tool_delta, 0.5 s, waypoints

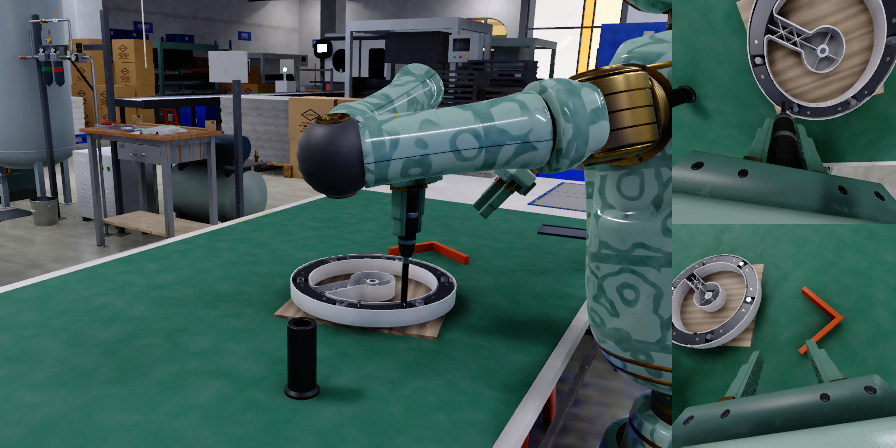R 320 280 1241, -64 77 3, 5 0 100, 60. L 118 240 923, -1 100 0, 74 1 67, 29. Base. Camera 417, 0 25 97, 100 -1 0

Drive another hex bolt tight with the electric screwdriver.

R500500500 L500501504499500500490
